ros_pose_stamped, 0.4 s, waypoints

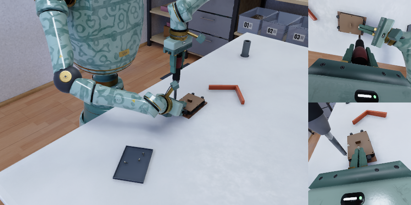R 470 7 802, -1 90 -44, 100 1 0, 2. L 432 8 951, -1 0 -100, 0 -100 0, 34. Base. Camera 1022 -780 1446, -55 62 -55, 75 67 0
right_pose: {position: {x: 0.4702, y: 0.0072, z: 0.8019}, orientation: {x: -0.598, y: -0.601, z: -0.373, w: 0.377}}
right_gripper: {position: 0.0018}
left_pose: {position: {x: 0.4319, y: 0.0083, z: 0.9508}, orientation: {x: 1.000, y: -0.002, z: -0.005, w: 0.001}}
left_gripper: {position: 0.0341}
base: {forward: 0.0000, left: 0.0000, turn_left: 0.000}

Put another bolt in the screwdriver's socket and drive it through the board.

right_pose: {position: {x: 0.4698, y: 0.0076, z: 0.7980}, orientation: {x: -0.599, y: -0.601, z: -0.372, w: 0.376}}
right_gripper: {position: 0.0000}
left_pose: {position: {x: 0.4318, y: 0.0082, z: 0.9517}, orientation: {x: 1.000, y: -0.002, z: -0.005, w: 0.001}}
left_gripper: {position: 0.0245}
base: {forward: 0.0000, left: -0.0001, turn_left: 0.000}
